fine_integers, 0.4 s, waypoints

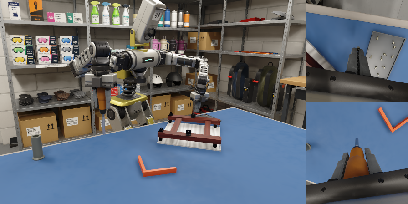R 369 -608 260, 0 0 -100, 91 41 0, 35. L 406 141 65, -13 4 -99, 43 90 -2, 2. Base. Camera 1036 -1170 507, -58 77 -26, 80 61 1
36949,-60818,25990,17078,26342,51,3500,40565,14053,6541,-6692,-29279,-171,160,0,0,0

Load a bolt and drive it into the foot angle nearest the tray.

42904,-53775,25968,15659,27221,8,27,39550,12445,7427,1035,-26495,612,12,-1,-1,0
